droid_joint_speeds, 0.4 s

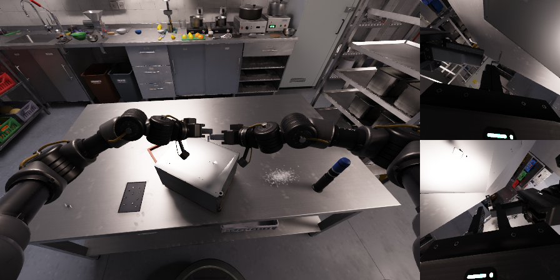R joints 74 38 -87 117 -26 -28 124, 561 -27 1063, 50 71 -50, -50 71 50, 25. L joints 60 29 -62 109 -44 -29 117, 588 1 1067, 50 -71 -50, 50 70 -50, 0. Torso joints 810. Base. Camera 130 -1 1506, 68 0 -73, -1 -100 0

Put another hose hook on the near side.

[-0.05, -0.11, 0.00, -0.16, 0.05, 0.02, -0.08, 0.77, 0.00, 0.00, 0.00, 0.00, 0.00, 0.00, 0.00, 1.00, 0.000, 0.000, 0.000, 0.000]
